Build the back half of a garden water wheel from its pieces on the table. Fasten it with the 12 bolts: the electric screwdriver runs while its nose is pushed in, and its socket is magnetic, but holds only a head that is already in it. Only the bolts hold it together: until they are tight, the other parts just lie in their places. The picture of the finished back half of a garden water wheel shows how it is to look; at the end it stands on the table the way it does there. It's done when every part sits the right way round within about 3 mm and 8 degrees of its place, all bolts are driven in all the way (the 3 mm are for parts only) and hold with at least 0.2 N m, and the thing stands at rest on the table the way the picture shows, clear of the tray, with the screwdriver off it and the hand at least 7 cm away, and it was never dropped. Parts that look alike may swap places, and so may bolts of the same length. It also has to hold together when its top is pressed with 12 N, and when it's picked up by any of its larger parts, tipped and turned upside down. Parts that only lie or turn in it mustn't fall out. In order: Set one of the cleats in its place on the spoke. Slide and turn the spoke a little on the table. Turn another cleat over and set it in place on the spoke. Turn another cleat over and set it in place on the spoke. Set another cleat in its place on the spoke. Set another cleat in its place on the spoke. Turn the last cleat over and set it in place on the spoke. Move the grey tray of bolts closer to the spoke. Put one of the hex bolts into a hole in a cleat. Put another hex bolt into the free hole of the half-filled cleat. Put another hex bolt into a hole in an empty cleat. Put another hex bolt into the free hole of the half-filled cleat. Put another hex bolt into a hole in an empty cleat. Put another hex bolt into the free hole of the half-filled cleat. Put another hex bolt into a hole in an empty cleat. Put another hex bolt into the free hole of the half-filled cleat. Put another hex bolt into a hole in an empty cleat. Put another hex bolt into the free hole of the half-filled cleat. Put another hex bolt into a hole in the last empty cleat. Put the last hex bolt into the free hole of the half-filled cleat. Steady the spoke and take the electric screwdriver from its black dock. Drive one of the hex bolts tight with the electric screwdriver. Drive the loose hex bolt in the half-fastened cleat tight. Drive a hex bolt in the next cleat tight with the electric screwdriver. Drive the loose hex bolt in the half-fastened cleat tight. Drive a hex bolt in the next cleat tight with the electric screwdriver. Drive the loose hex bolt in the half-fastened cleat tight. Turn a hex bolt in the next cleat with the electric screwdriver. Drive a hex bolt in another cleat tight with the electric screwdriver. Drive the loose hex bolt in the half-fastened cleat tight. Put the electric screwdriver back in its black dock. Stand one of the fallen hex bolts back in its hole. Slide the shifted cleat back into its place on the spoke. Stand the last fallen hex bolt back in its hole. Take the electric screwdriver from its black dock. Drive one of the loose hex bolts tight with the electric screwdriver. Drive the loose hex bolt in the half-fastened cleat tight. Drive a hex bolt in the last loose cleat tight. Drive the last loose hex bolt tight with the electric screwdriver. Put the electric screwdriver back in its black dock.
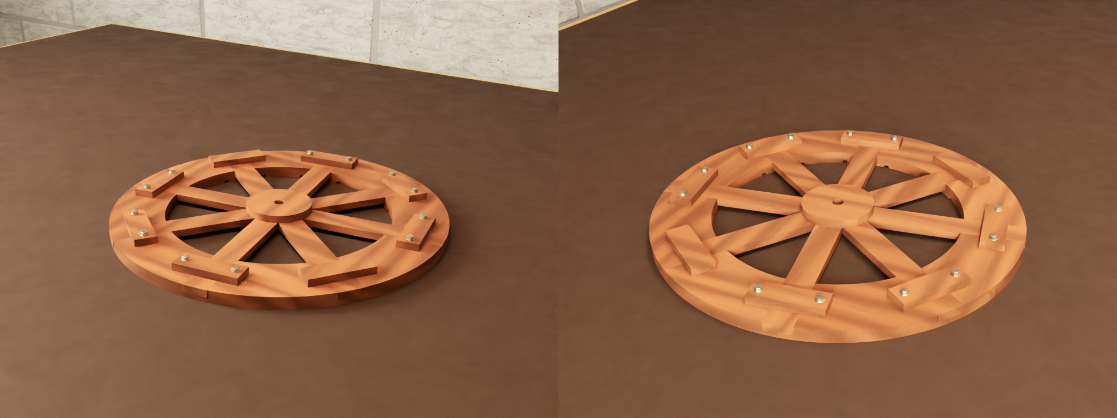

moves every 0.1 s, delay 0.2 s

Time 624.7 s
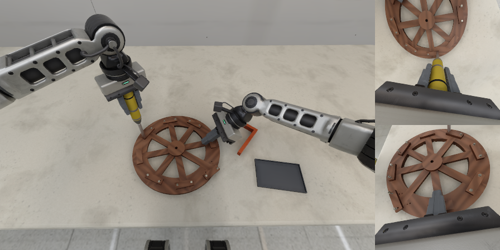C553 R516631332434574485477499597000e595566288 L461594339500600500420500440030e405548295 E500553

L499509500
hold
L499509500
hold
hold
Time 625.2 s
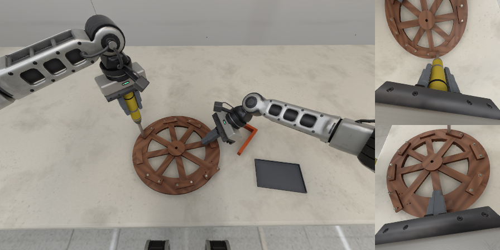C553 R516631332434574485477499597000e595566288 L461594339500600501420500440030e404548295 E500553

hold
L499509499
hold
hold
L500509500
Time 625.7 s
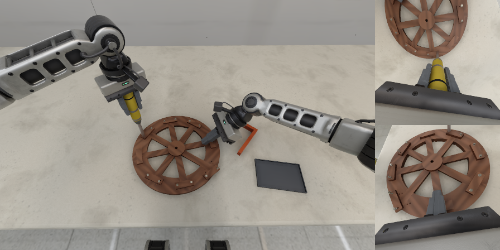C553 R516631332434574485477499597000e595566288 L461594339500600501420500440030e404548295 E500553

hold
hold
hold
hold
hold
